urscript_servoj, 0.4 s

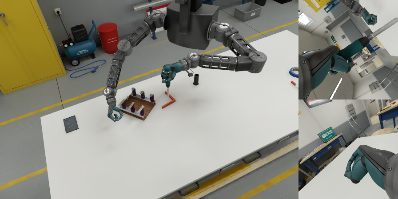R joints 69 28 -105 41 18 29 137, 739 -160 174, 7 89 -46, 100 -8 1, 0, tips 18 39 106, 19 51 107, 7 43 70, -10 41 62. L joints 82 57 -81 125 7 -39 -10, 609 113 519, 99 13 -3, -13 99 3, 0, tips 36 -63 103, 20 -35 71, 5 -34 71, -9 -31 65. Torso joints 429. Base. Camera 1420 580 1340, -57 -41 -71, -51 86 -8
servoj([1.1975, 0.4874, -1.8382, 0.7196, 0.3201, 0.5129, 2.3841]) # right
rq_move(255) # right
set_thumb([0.018, 0.039, 0.106]) # right
set_index([0.019, 0.051, 0.107]) # right
set_middle([0.007, 0.043, 0.070]) # right
set_ring([-0.010, 0.041, 0.062]) # right
servoj([1.4277, 0.9944, -1.4116, 2.1855, 0.1209, -0.6814, -0.1750]) # left
rq_move(255) # left
set_thumb([0.036, -0.063, 0.103]) # left
set_index([0.020, -0.035, 0.071]) # left
set_middle([0.005, -0.034, 0.071]) # left
set_ring([-0.009, -0.031, 0.065]) # left
set_torso([0.429])
set_base([0.000, 0.000, 0.0000])

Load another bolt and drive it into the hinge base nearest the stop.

servoj([1.1974, 0.4901, -1.8372, 0.7243, 0.3205, 0.5084, 2.3820]) # right
set_thumb([0.018, 0.041, 0.105]) # right
set_index([0.019, 0.050, 0.107]) # right
set_middle([0.007, 0.044, 0.069]) # right
set_ring([-0.010, 0.041, 0.061]) # right
servoj([1.4317, 0.9929, -1.4129, 2.1843, 0.1318, -0.6830, -0.1777]) # left
set_thumb([0.035, -0.065, 0.102]) # left
set_index([0.021, -0.044, 0.056]) # left
set_middle([0.005, -0.045, 0.056]) # left
set_ring([-0.010, -0.042, 0.055]) # left
set_base([0.001, 0.002, 0.2489])
